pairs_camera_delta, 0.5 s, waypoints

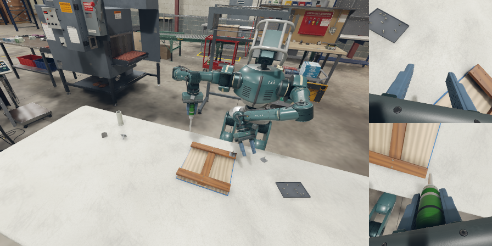R 41 -63 1046, -4 82 57, -99 6 -16, 31. L 357 164 990, 22 97 -13, -93 17 -32, 56. Base. Camera 1595, 4 -82 -56

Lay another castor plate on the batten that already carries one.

R: position x=+0 y=+0 z=+0 grip=-31 | L: position x=+0 y=+0 z=+0 | base forward=+0 left=-49 turn_left=+0.1
